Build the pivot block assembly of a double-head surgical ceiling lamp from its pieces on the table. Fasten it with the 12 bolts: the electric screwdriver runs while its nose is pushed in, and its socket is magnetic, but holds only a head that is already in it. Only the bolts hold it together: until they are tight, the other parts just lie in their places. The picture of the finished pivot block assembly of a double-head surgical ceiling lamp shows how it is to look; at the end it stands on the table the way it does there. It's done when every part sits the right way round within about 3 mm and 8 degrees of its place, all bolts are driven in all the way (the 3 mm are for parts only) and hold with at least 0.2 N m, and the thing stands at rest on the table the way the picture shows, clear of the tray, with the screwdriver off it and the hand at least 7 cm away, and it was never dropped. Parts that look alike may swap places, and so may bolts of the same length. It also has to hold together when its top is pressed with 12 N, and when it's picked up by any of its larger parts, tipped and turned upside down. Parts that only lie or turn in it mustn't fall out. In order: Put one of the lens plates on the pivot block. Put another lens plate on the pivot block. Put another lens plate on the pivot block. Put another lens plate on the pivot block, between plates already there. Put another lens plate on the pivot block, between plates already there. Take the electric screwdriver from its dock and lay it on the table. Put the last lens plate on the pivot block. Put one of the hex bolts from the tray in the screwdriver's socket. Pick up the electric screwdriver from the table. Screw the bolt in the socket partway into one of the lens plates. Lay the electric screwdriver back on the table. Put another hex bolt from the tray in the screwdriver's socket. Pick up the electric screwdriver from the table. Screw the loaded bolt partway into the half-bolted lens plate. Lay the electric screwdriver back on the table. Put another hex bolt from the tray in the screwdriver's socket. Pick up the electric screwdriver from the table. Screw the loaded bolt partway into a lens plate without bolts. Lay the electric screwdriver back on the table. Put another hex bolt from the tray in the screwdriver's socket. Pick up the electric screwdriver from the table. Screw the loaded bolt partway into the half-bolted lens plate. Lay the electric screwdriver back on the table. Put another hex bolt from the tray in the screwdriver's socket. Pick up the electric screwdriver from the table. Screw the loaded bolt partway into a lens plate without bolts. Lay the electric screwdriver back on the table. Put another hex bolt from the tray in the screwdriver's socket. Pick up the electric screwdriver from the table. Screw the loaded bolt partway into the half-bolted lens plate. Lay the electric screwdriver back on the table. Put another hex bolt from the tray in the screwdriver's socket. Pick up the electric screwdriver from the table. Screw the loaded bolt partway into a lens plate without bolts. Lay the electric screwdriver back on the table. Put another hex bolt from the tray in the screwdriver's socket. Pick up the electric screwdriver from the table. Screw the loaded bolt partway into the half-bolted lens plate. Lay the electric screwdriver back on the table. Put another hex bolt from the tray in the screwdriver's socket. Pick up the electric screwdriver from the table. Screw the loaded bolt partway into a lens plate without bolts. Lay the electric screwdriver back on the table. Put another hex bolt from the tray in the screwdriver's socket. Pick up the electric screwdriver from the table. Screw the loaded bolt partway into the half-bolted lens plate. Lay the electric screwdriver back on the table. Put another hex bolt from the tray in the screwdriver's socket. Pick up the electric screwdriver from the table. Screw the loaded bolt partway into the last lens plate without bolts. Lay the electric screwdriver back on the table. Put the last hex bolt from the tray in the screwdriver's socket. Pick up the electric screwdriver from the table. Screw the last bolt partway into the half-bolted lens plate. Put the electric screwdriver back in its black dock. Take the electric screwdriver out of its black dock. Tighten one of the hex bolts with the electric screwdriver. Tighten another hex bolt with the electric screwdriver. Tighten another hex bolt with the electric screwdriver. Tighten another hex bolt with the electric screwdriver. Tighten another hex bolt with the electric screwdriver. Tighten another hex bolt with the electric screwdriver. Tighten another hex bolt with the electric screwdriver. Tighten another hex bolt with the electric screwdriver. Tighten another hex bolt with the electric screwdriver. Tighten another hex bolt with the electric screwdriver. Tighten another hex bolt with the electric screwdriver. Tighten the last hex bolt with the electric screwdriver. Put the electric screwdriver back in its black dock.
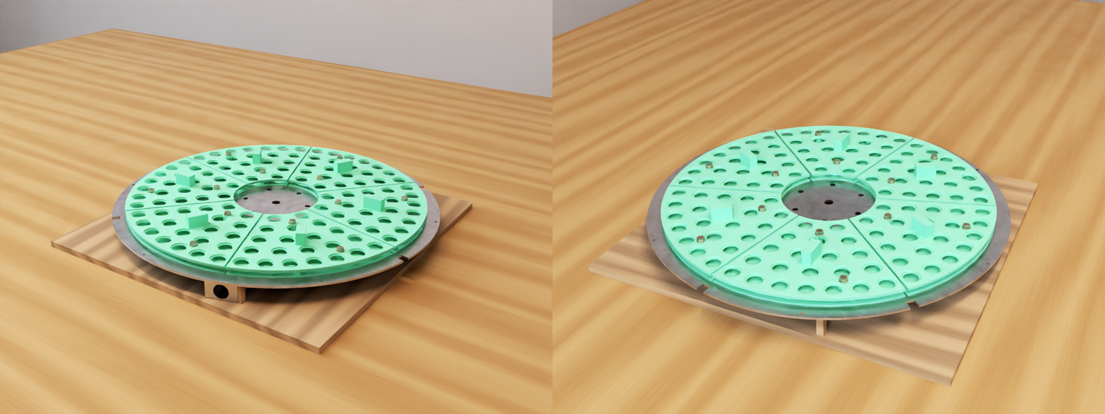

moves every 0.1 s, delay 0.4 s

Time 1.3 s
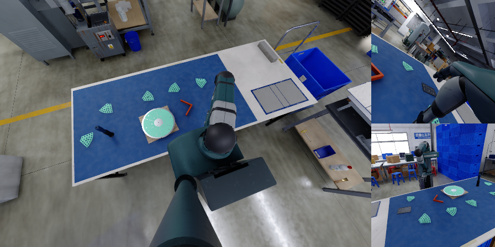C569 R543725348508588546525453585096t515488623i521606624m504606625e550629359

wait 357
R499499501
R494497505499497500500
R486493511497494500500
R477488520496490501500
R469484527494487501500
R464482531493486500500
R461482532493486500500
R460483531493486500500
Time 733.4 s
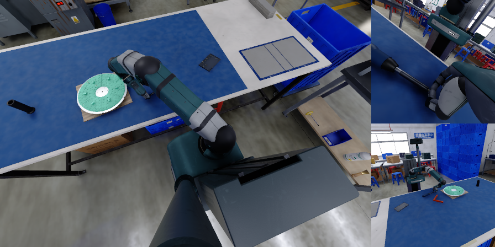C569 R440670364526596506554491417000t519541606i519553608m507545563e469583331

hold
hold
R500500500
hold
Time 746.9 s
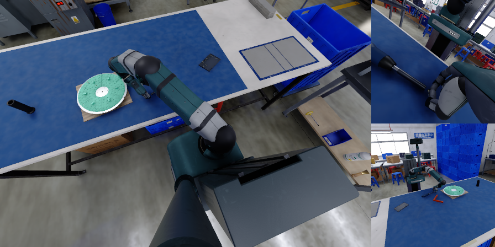C569 R440670365525597505554490417000t518541606i520553608m507545563e469583331

R501500500501500501500
R502500500504501504500
R502499500507501507500
R502499500508501509500
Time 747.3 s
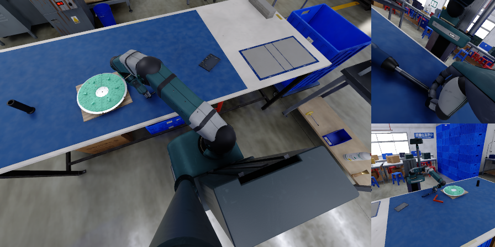C569 R442670366526596503554488417000t518541606i520553608m507545563e469584333

R502499500509501509500
R502499500509501509500
R502499501508501509500
R502499501508500509500
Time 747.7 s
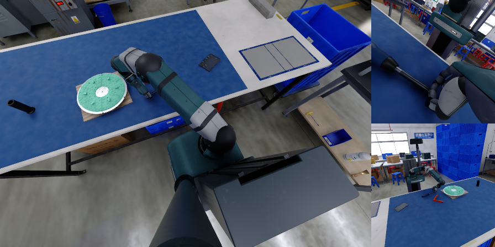C569 R442670366521597508554495416000t518541606i520553608m507545563e471579331

R501499500507500508500
R502500500505500506500
hold
R501499501500500500500
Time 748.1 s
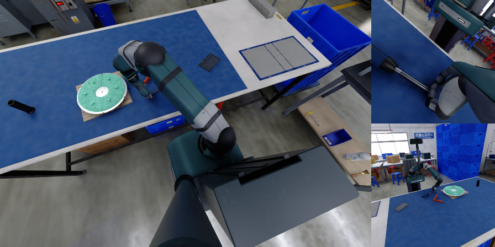C569 R442670367509597520552513416000t518541606i520553608m507545563e475568328

R500499501498500498500
R500500501498500498500
R500501500
R499500499499500499500
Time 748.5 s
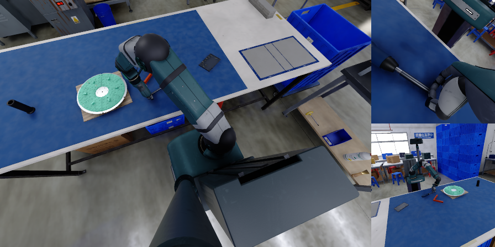C569 R442670367501596528550524417000t518541606i520553608m507545563e478562326

R498500498
R497500498
R497500497
R497500498500500500500
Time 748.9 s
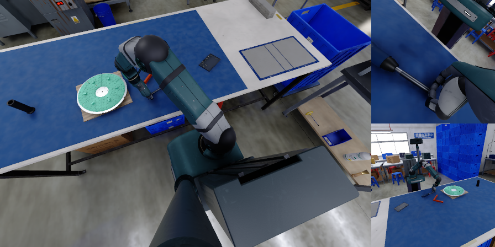C569 R442670367503597526551521416000t518541606i520553608m507545563e477563326

R497500498
hold
R500499499500500500500
R500499500
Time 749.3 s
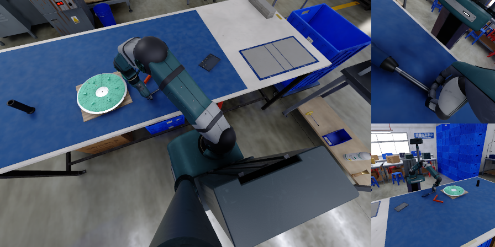C569 R441670366504597525551520416000t519541606i520553608m507545563e476564326

hold
hold
hold
R500500500
